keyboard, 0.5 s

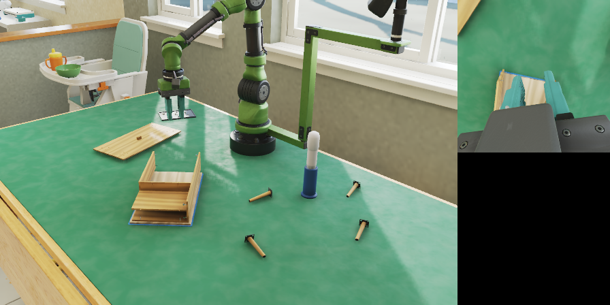R -176 547 1460, 1 100 -1, 93 0 37, 30. Camera 717, 0 42 91, 100 0 0

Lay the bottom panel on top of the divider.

> a65 f42 w82 i1 e31
